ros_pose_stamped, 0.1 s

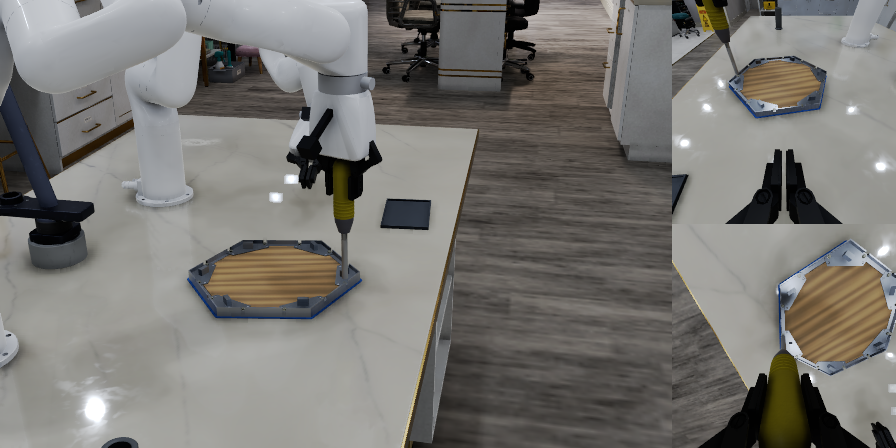R 550 -14 195, 0 1 -100, -94 35 1, 34. L 409 276 94, 0 -85 -52, -100 0 0, 4. Camera 814 -1153 620, -22 89 -39, 97 23 -2
right_pose: {position: {x: 0.5502, y: -0.0140, z: 0.1946}, orientation: {x: -0.572, y: 0.820, z: 0.006, w: 0.001}}
right_gripper: {position: 0.0340}
left_pose: {position: {x: 0.4086, y: 0.2761, z: 0.0939}, orientation: {x: 0.616, y: -0.617, z: 0.347, w: 0.345}}
left_gripper: {position: 0.0040}

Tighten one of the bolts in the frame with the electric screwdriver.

right_pose: {position: {x: 0.5503, y: -0.0148, z: 0.1966}, orientation: {x: -0.709, y: 0.705, z: 0.006, w: 0.000}}
right_gripper: {position: 0.0003}
left_pose: {position: {x: 0.4086, y: 0.2761, z: 0.0940}, orientation: {x: 0.616, y: -0.617, z: 0.347, w: 0.345}}
left_gripper: {position: 0.0070}
